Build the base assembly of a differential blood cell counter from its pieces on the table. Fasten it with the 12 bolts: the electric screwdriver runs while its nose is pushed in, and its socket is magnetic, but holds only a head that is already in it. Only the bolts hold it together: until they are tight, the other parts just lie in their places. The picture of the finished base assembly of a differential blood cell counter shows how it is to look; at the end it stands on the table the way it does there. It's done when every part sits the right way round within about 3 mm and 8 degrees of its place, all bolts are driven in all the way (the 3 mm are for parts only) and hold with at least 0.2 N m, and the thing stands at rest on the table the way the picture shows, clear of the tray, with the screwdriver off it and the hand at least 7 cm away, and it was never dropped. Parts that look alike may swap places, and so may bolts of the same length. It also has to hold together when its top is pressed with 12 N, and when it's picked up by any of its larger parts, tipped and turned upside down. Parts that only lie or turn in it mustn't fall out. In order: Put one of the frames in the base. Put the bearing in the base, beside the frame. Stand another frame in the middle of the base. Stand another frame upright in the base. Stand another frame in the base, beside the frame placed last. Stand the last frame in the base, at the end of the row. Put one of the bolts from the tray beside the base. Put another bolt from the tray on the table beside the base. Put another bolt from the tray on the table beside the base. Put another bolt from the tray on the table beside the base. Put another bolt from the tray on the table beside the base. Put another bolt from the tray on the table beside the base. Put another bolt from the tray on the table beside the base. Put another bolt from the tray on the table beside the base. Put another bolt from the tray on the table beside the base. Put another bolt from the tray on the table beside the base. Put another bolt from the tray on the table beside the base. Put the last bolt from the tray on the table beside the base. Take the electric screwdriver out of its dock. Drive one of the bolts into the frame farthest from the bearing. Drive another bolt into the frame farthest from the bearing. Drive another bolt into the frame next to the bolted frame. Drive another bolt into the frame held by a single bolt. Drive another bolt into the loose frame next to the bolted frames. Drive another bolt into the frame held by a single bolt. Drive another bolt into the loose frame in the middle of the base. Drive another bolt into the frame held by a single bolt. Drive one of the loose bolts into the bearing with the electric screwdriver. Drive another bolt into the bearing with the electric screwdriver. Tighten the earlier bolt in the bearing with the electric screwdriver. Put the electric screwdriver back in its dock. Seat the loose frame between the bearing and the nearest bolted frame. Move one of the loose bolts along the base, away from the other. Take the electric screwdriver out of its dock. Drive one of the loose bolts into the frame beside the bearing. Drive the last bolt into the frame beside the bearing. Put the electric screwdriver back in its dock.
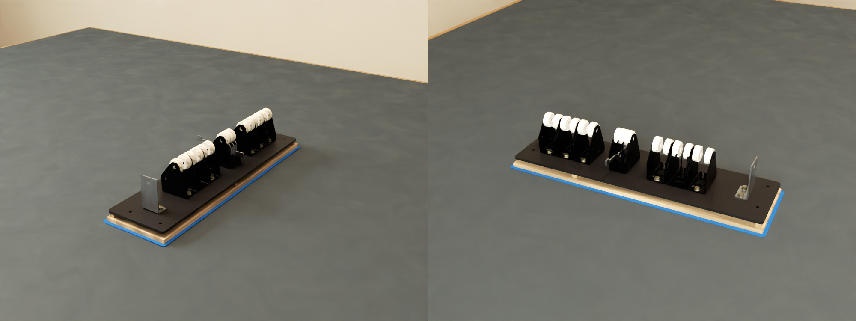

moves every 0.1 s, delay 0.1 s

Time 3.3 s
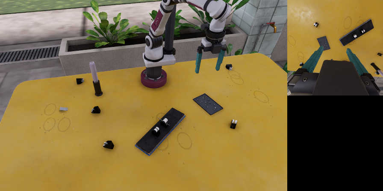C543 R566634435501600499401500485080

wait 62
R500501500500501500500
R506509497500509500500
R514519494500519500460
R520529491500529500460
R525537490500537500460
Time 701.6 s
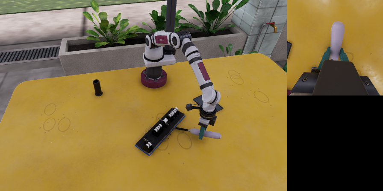C543 R568707405503600499447501415029

R508496495
R505497497
hold
hold
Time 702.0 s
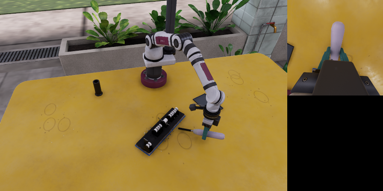C543 R570706404503600499447501415029

hold
hold
hold
hold
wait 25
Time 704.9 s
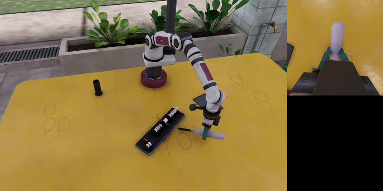C543 R570706404503600499447501415029

hold
hold
hold
hold
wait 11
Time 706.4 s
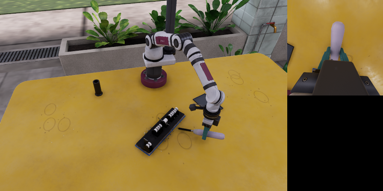C543 R570706404503600499447501415029

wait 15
R500498500
R500494499
R500489499
R500484499
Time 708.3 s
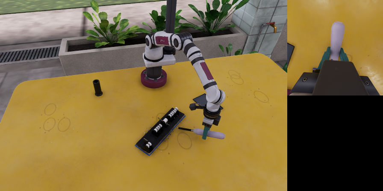C543 R570705404503600499447501415029

R499482500500501501500
R494485501502506503500
R488491502505512506500
R480497503507518510500
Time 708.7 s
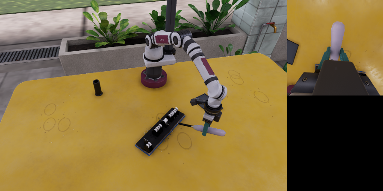C543 R568698404500600501441501419029

R474502505507522513500
R471503505505524514500
R469502504504524515500
R468501503502524516500
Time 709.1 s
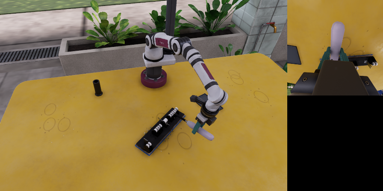C543 R557699406484598513418494443029

R467500503500524516500
R466499503498524516500
R466497504497523517500
R466493506496523518500
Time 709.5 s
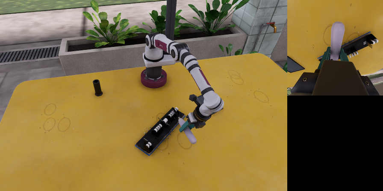C543 R542699407468592521407473476029

R467490508495522518500
R467488509493522518500
R468486509492521518500
R471483510492521519500
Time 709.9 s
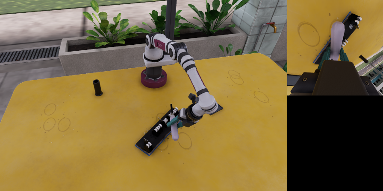C543 R527694410453584527415449510029

R473480512491520519500
R475478515490519519500
R478476517490519519500
R482475519489519520500
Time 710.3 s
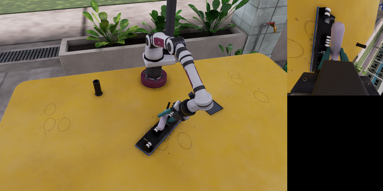C543 R514684417438572532443431545029

R486474520488518520500
R490475520487516520500
R492476520486516520500
R497476521485515520500
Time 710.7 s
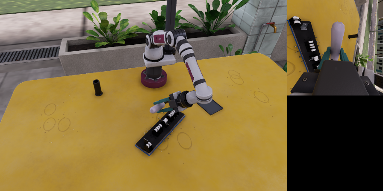C543 R510675424429561535474431567029

R501477522485514519500
R505480521484513519500
R508483519483512519500
R511486517481511519500
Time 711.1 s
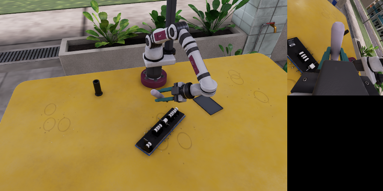C543 R510665433420548537508448585029

R514489514480510518500
R516494511479508517500
R517499509479507516500
R517508507482506513500
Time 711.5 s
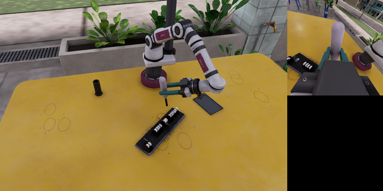C543 R516661439414537535530482594029

R515516504486504510500
R508518501492502506500
R503518499
R501516499
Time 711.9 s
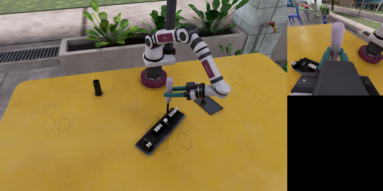C543 R521667440411531533536503593029

R501513499
R501509500
R500506500
R500503500
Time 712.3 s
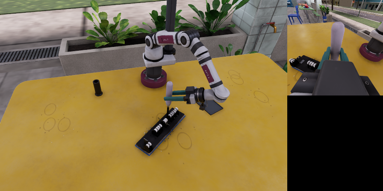C543 R522673440411531533536503593029

hold
hold
hold
hold
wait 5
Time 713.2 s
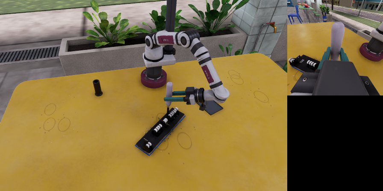C543 R522673440411532533536503593029

hold
hold
hold
hold
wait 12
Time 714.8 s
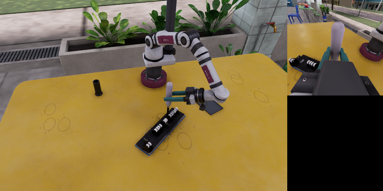C543 R522673440411532533536503593029

hold
hold
hold
hold
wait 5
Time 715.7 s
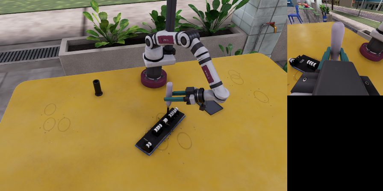C543 R522673440411532533536503593029

hold
hold
hold
hold
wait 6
